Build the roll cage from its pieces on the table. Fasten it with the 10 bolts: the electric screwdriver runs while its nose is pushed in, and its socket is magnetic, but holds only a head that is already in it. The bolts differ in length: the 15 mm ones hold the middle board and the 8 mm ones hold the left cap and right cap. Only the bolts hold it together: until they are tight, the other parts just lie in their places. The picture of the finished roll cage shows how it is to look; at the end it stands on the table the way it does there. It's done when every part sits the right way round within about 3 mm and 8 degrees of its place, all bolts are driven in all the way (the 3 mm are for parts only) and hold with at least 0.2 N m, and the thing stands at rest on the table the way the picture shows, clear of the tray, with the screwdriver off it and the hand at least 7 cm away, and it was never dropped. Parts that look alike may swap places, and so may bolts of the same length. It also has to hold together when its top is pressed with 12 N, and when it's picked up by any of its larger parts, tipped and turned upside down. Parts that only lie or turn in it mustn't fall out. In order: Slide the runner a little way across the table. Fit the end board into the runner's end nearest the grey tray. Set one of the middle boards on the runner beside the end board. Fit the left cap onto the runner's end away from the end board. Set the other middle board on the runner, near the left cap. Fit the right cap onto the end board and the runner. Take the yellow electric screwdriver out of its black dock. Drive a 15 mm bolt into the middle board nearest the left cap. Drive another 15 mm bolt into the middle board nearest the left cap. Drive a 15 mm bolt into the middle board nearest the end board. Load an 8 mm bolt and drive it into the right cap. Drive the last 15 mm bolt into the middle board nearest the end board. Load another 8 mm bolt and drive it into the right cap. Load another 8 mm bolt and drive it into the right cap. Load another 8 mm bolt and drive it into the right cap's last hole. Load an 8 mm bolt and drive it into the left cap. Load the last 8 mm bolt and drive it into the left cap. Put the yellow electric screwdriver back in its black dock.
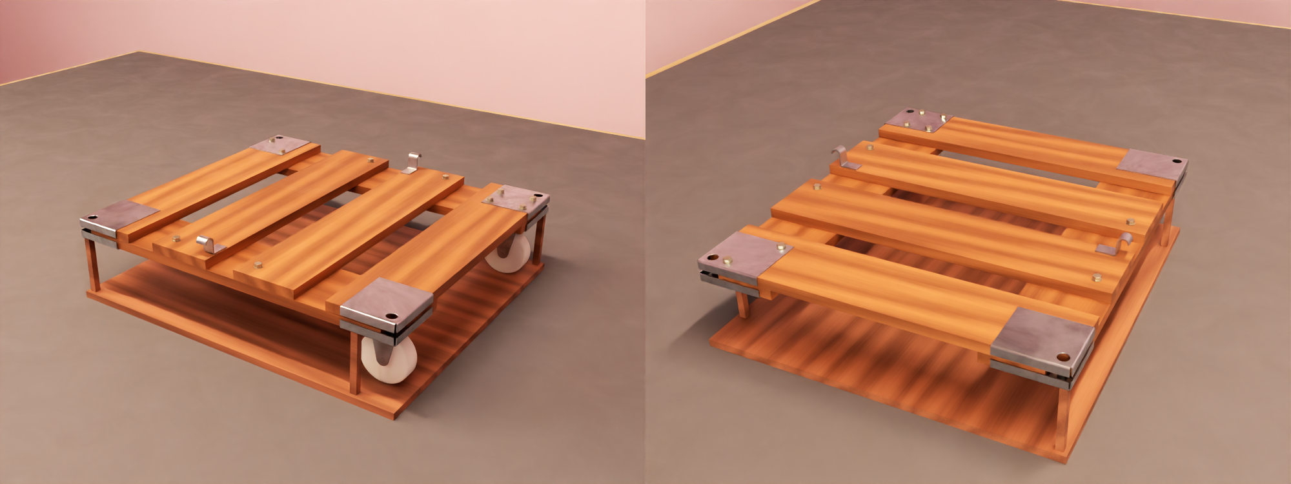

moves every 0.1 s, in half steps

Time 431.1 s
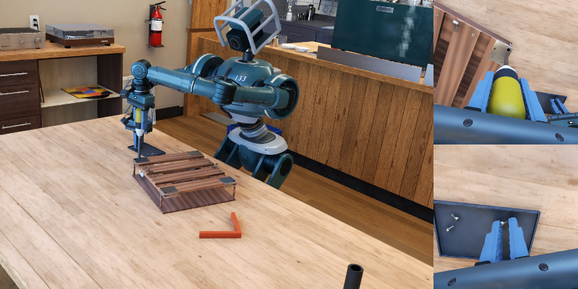C521 R430699735500600500409500541011e425641810 L442651668501600500431500572035e515608658

R501484504 L500512500
R504486507
R508492506
R508504506
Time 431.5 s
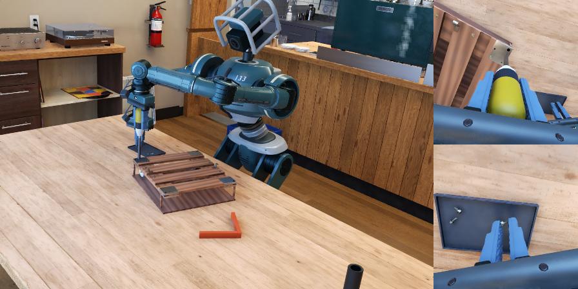C521 R431697736500600499409500541011e425640811 L442651668501600500431500572035e515608658

R506514507
R506518505
R502516501
R500512500
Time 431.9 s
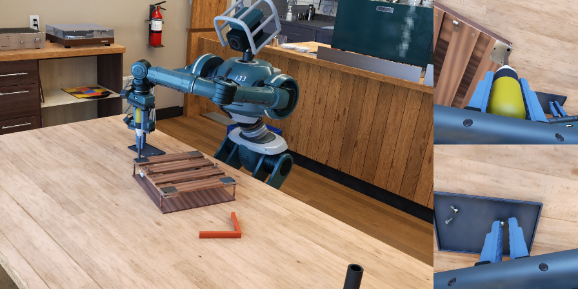C521 R432700737500600500409500541011e426640812 L442651668501600500431500572035e515608658

R499508498500500500506
hold
R500502500
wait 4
R499498498
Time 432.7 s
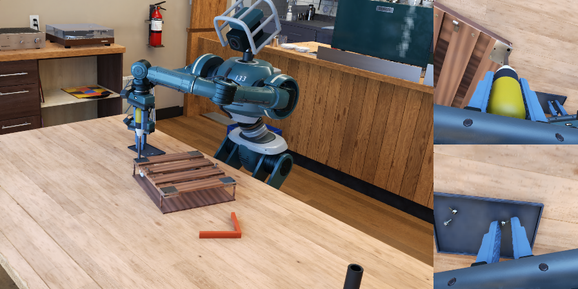C521 R432701737500600500409500541017e426641812 L442651668501600500431500572035e515608658

R499492498
R499484498500496500500
R498478499502486499492
R498478499502468499500e495484497
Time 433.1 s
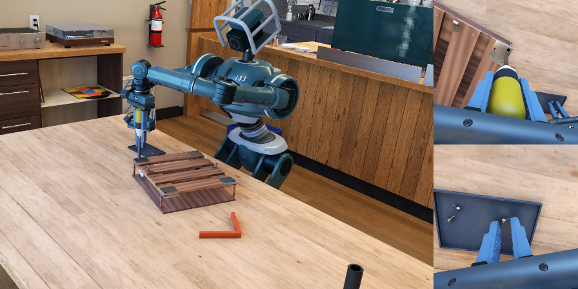C521 R432698736500600500408500539016e426640811 L442651668501600500431500572035e515608658

R496480499500450500500
R496486499500432500500
R494490500500420500500
R494492500500410500500
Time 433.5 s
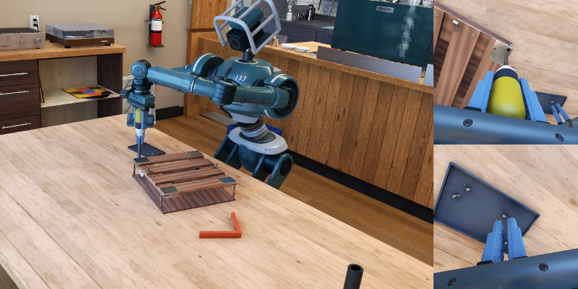C521 R431694736499600500400499492008e425637811 L442651668501600500431500572035e515608658

R494492500500408500500
R494492500500406500500
R494492500500408500500
R494494500500418500500
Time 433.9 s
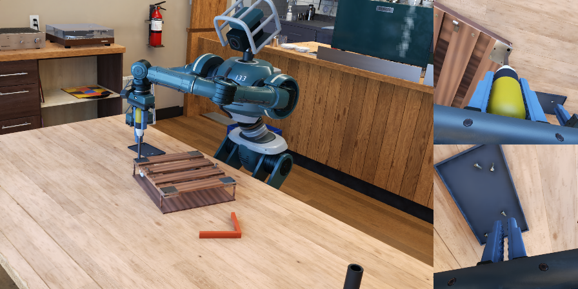C521 R430692736499600500427499431008e425636811 L442651668501600500431500572035e515608658

R496496499500434500500
R498498499500454500500
R498498499500470500500
R498500499500486500500
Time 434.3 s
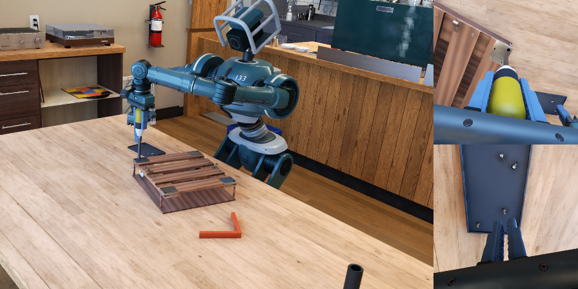C521 R430692736499600500457499410008e425635812 L442651668501600500431500572035e515608658

R500500500
hold
hold
hold
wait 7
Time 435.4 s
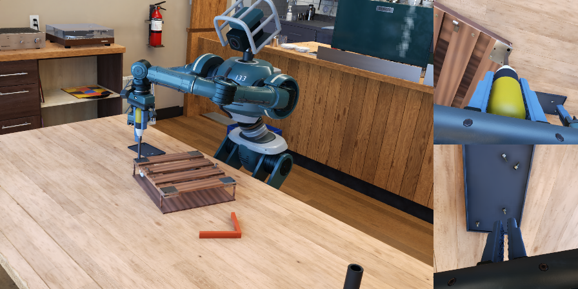C521 R430691736499600500459499409008e425635812 L442651668501600500431500572035e515608658

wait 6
R499502498
R498506499500498500500
R498512501500496500500
R498520501500494500500
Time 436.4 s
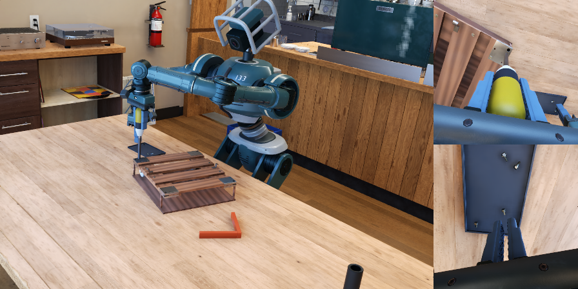C521 R430693736499600500460499408008e425636812 L442651668501600500431500572035e515608658

R498524501500494500500
R498526501500494500500
R498522501500494500500
R499516498
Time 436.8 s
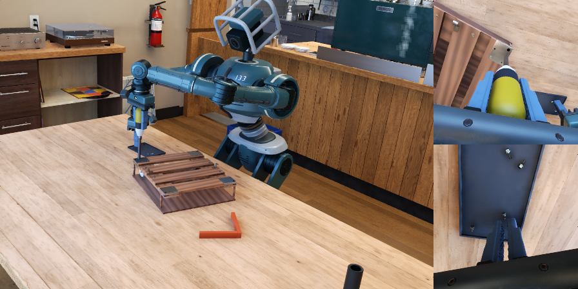C521 R429698737499600500464499407008e425637812 L442651668501600500431500572035e515608658

R499508498500498500500
hold
hold
hold
hold
R500502500
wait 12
R498502501
